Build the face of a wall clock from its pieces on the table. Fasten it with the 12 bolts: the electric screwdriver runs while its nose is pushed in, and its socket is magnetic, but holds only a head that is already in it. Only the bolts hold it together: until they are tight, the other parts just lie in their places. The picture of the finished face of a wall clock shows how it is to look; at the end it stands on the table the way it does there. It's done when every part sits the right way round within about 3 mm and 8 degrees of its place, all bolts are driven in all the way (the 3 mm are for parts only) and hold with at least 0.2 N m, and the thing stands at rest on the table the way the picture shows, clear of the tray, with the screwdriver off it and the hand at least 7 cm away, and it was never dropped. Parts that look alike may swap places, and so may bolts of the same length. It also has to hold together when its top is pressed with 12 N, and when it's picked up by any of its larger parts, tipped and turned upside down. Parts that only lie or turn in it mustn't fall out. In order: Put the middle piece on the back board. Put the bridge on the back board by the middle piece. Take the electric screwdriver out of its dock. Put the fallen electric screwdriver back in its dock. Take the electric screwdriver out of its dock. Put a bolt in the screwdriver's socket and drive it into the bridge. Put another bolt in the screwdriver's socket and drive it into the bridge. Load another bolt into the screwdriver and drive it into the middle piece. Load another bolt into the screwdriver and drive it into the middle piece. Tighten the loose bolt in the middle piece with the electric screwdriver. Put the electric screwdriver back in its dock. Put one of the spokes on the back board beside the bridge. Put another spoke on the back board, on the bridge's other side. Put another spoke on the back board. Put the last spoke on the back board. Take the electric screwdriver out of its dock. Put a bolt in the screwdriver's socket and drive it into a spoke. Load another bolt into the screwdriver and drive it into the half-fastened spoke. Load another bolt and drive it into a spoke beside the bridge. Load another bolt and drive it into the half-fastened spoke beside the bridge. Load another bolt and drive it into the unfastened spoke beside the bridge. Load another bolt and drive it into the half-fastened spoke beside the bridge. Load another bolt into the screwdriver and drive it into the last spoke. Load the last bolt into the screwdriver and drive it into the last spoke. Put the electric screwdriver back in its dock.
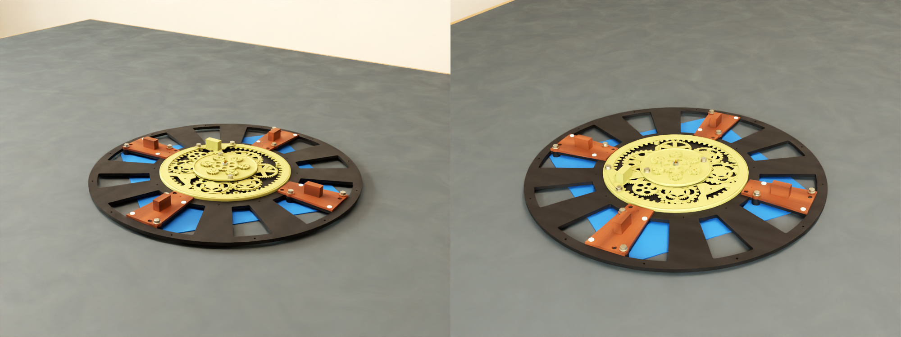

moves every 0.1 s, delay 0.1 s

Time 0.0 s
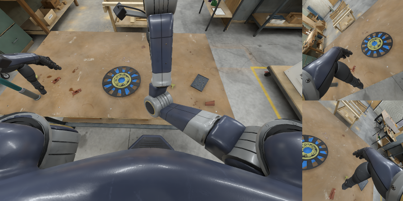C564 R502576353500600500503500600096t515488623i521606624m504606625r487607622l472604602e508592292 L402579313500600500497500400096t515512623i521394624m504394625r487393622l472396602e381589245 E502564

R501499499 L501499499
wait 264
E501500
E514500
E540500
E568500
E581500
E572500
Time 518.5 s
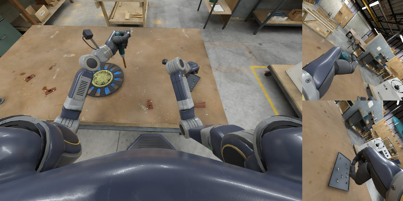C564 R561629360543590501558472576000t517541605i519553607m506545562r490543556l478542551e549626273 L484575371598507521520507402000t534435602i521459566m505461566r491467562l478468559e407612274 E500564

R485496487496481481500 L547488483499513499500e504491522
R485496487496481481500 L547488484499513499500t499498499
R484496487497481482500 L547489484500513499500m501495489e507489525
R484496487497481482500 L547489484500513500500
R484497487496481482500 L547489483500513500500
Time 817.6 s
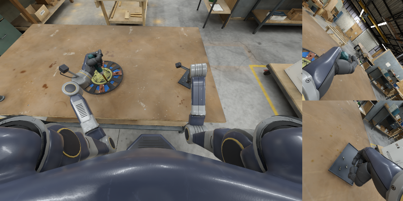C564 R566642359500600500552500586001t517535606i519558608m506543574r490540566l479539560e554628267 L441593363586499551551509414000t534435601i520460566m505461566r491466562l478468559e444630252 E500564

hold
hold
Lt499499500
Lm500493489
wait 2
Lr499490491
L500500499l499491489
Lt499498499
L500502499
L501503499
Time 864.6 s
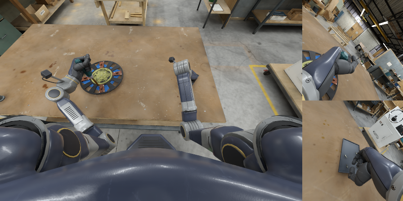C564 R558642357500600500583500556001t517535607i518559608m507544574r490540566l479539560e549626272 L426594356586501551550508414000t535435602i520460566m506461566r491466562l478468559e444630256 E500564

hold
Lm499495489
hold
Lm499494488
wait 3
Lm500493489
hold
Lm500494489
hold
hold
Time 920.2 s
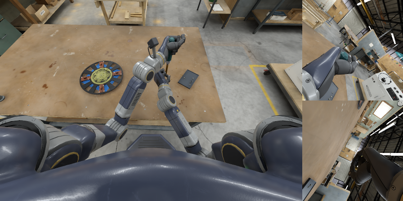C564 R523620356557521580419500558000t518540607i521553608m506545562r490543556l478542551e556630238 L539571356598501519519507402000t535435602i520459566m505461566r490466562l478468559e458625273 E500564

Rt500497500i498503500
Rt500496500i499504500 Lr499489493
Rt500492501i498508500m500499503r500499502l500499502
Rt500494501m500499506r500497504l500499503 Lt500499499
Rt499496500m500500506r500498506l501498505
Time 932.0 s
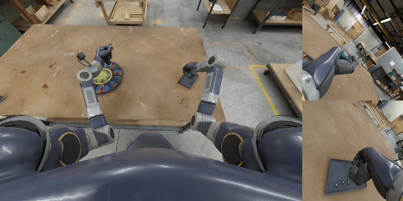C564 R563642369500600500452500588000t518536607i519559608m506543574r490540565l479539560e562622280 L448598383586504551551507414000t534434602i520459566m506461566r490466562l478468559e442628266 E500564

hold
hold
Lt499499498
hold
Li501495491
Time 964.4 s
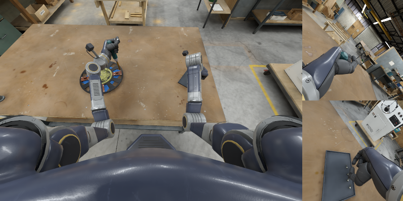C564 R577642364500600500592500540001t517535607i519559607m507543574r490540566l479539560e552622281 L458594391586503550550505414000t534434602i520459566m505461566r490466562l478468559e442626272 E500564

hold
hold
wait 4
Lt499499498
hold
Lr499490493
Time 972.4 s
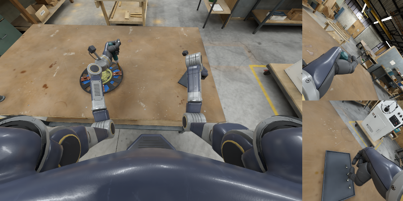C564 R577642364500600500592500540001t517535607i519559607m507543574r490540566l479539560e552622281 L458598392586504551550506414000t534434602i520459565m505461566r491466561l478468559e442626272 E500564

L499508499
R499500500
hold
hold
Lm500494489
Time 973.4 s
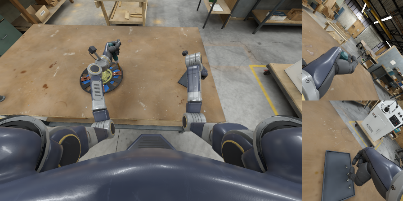C564 R577642364500600500592500540001t517535607i519559607m507543574r490540566l479539560e551622281 L458598392586505551550506414000t534435602i521459565m505461566r491466561l478468559e442626272 E500564

hold
hold
hold
hold
hold
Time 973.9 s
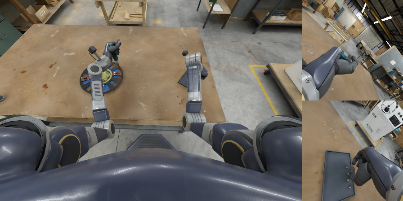C564 R577642364500600500592500540001t517535607i519559607m507543574r490540566l479539560e551622281 L458599392586505551550506414000t535435602i521459565m505461566r491466561l478468559e442626272 E500564

hold
Lt499499499
Li500495491
Lr498489494
hold
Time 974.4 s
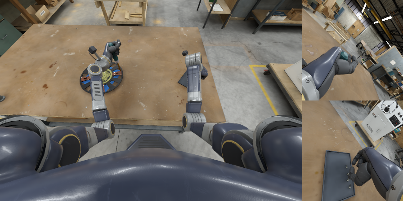C564 R577642364500600500592500540001t517535607i519559607m507543574r490540566l479539560e551622281 L458599392586505551550506414000t534435601i520459565m505461566r491466562l478468559e442626272 E500564

hold
hold
hold
hold
hold
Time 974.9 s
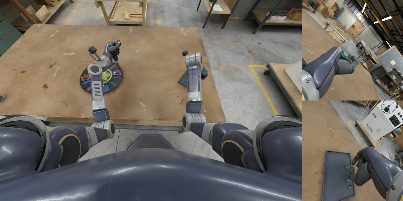C564 R577642364500600500592500540001t517535607i519559607m507543574r490540566l479539560e551622281 L458599392586505551550506414000t534435601i520459565m505461566r490466562l478468559e442626272 E500564

hold
hold
Lr499490493
hold
L499505499
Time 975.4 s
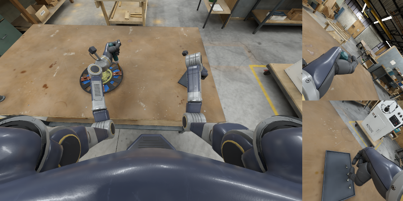C564 R577642364500600500592500540001t517535607i519559607m507543574r490540566l479539560e551622281 L458599392586505551550506414000t534435601i520459565m505461566r491466562l478468559e442626272 E500564

hold
hold
Lm500494490
Lt499499500
hold
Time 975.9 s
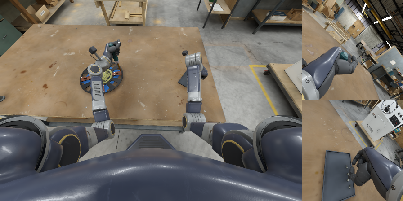C564 R577642364500600500592500540001t517535607i519559607m507543574r490540566l479539560e551622281 L458599392586505551550506414000t534435602i520459565m506461566r491466562l478468559e442626272 E500564

hold
hold
hold
Lt500498499
hold
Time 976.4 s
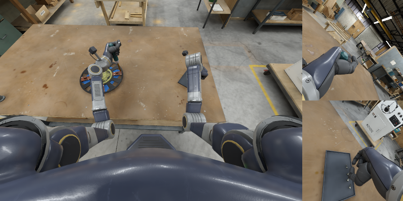C564 R577642364500600500592500540001t517535607i519559607m507543574r490540566l479539560e551622281 L458599392586505551551506414000t534435602i520459566m506461566r491466562l478468559e442626272 E500564

hold
hold
Lm499494489
hold
Li501495490
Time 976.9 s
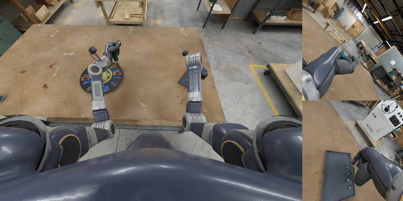C564 R577642364500600500592500540001t517535607i519559607m507543574r490540566l479539560e551622281 L458599392586505551550506414000t535435602i520459566m505461566r491466562l478468559e442626272 E500564

hold
Lt499498498
hold
hold
Lr498490493
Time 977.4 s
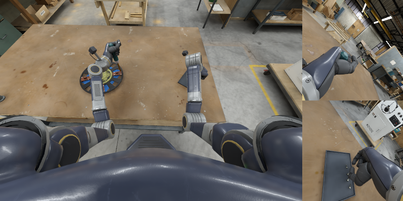C564 R577642364500600500592500540001t517535607i519559607m507543574r490540566l479539560e551622281 L458599392586505551550506414000t534434601i521459566m505461566r490466562l478468559e442626272 E500564

hold
Lm500495489
Ll501492491
hold
hold
Lt499499500
hold
Li500495490l500492491
hold
hold
hold
Lr499489493
hold
Lt500498499
hold
Lt500498498
hold
hold
Lt499499499
Li501495490
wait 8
L499502499
L499499498
L503498493504500501500i500495490
L508499487508500504500
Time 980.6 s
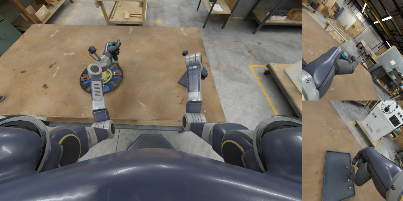C564 R577642364500600500592500540001t517535607i519559607m507543574r490540566l479539560e552622281 L458598392586504551550506414000t534435601i521459565m505461566r491466562l478468559e442626272 E500564

L513501480512500508500l500492492
L516503476514500509500
L516506475515500510500
L516507475516501510500
L513506478514500508500t500498500
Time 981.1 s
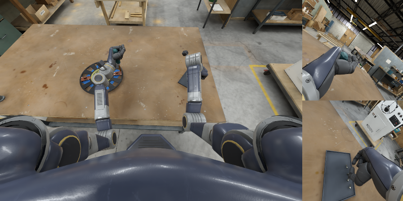C564 R577642364500600500592500540001t517535607i519559607m507543574r490540566l479539560e552622281 L466600381585506552547534418000t534435602i520459565m505461566r491466562l478468559e445629261 E500564

L510504483511500506500
L506497489506500504500
L503491494
L502488500499501499500
L500488506496501497500t499498498i501495490
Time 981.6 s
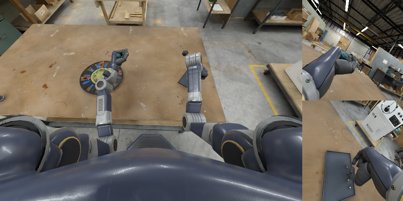C564 R577642364500600500592500540001t517535607i519559607m507543574r490540566l479539560e552622281 L470600375585506552544548424000t535435603i520459566m505461566r491466562l478468559e447630254 E500564

L498482512491500495500
L498475517487500493500
L498470520486500491500t499498498
L497470521486500491500
L498476516489499493500l500492491
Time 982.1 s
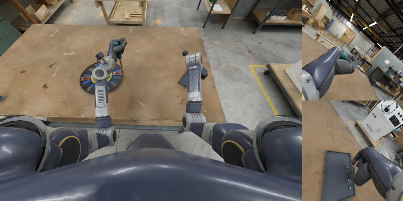C564 R577642364500600500592500540001t517535607i519559607m507543574r490540566l479539560e552622281 L469588384586505551548525416000t534434602i521459565m505461566r491466561l478468559e445628264 E500564

L498485510492499495500
L499492504r499489494
hold
hold
hold
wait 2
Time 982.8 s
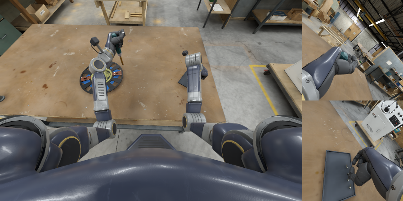C564 R577642364500600500592500540001t517535607i519559607m507543574r490540566l479539560e552622281 L469583388586504551550514414000t534434601i521459565m505461566r491466562l478468559e444626272 E500564

hold
hold
hold
hold
Lt500499499l500492492
Lr499489493
hold
Lt499499500
hold
hold
hold
hold
hold
hold
hold
hold
Lt500498499
hold
hold
Lt499498498
Lr498489493
hold
Ll501492492
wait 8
Lt500499500r499489494
Ll500492492
hold
Li500495490
Lt499498499
hold
hold
hold
Lr499489493
Lt500498498
hold
hold
hold
hold
Lt499498499
hold
hold
Li501495490
hold
hold
hold
hold
hold
R500500500
R500502501
R499504504
R499506507
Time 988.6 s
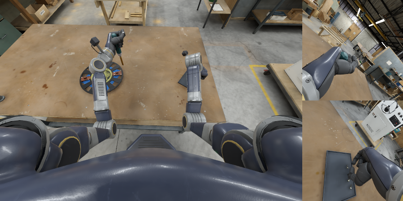C564 R577643364500600500592500540001t517535607i519559607m507543574r490540566l479539560e552622281 L469583388586504551550514414000t534435602i520459565m505461566r491466562l478468559e445626272 E500564

R499508508500500499500
R499509507
R499508504
R500506500
R500504499
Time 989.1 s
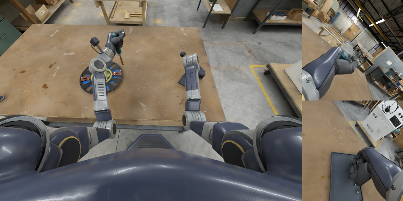C564 R576647368501600500592499540001t517535607i519559607m507543574r490540566l479539560e551621282 L469583388586504551550514414000t534435602i520459565m505461566r491466562l478468559e445626272 E500564

R500503499
Lt499499499
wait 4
R501500498 Lt500498499
R501500497
R502499495
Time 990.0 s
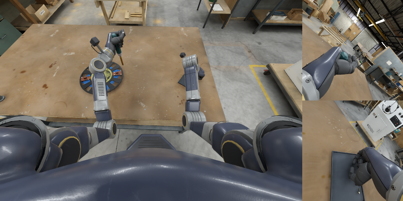C564 R576648368501600500592499540001t517535606i519558607m507543574r490540566l479539560e552622282 L469583388586504551550514414000t534435602i520459565m505461566r491466562l478468559e445626272 E500564

R503499493t501500500
R503499493
R502500495
R502500496t499500500 Ll500492491
Rt499500500
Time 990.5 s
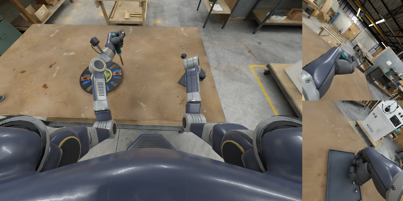C564 R577648366501600500591499540001t518535607i519558607m507543574r490540566l479539560e552623280 L469583388586504551550514414000t535435602i520459565m505461566r491466562l478468559e445626272 E500564

R501501498t500501499
Rt500503498i500498499m500500499r500500499l500500499
Rt500504498i500496499m500500497r500500497l500500497
R500500499t501504498i501496498l501500497 Li501495491
Rm500500497r500500497l501501497
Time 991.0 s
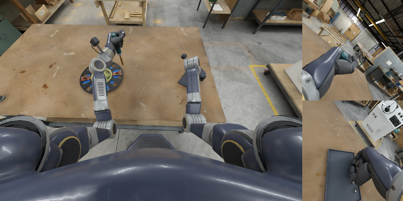C564 R578648365501600500592499540000t517538605i519557607m507544572r490540565l479539558e552623279 L469583388586504551550514414000t535435602i520459565m505461566r491466562l478468559e445626272 E500564

Rt500503499i500497499m500500497r500500497l501501497
Rt500502499i500499500m500500497r500500497
Rt500502500i500498501m500500497r500500497l500500498
Rt500502500i500498500m500500497r500500497l500500498
Rm500500497l500500498 Ll500492492
